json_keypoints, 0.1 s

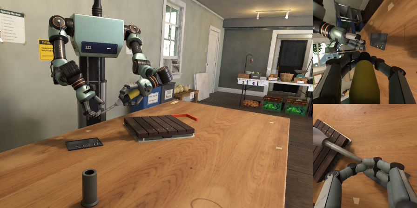R 621 -130 895, 32 48 -82, 52 -81 -27, 0, tips 0 -4 129, 12 3 130, -12 3 130. L 623 -16 962, -3 -87 -50, -2 50 -87, 23, tips 0 21 146, 12 -18 146, -12 -21 146. Base. Camera 1579 -377 1168, -85 48 -21, 48 88 5
{"right": {"points": [583.5, -187.4, 993.1, 616.2, -122.3, 897.2, 626.7, -138.5, 891.9], "thumb": [0.0, -4.1, 128.9], "index": [11.5, 3.4, 130.3], "middle": [-11.5, 2.7, 129.8]}, "left": {"points": [626.6, 88.5, 1021.4, 622.9, -4.9, 943.1, 623.8, -26.3, 980.4], "thumb": [0.0, 20.7, 145.5], "index": [11.5, -18.2, 146.4], "middle": [-11.5, -20.6, 146.1]}, "base": [0.0, 0.0, 0.000]}

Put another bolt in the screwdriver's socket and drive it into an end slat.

{"right": {"points": [583.5, -186.8, 992.7, 616.2, -121.7, 896.9, 626.7, -137.8, 891.6], "thumb": [0.0, -1.6, 126.4], "index": [11.5, 1.9, 128.3], "middle": [-11.5, 2.2, 128.3]}, "left": {"points": [626.6, 88.8, 1022.0, 623.2, -8.1, 950.0, 623.8, -22.2, 974.3], "thumb": [0.0, -2.3, 135.6], "index": [11.5, -1.2, 140.3], "middle": [-11.5, -2.8, 139.3]}, "base": [-0.1, -0.2, 0.000]}
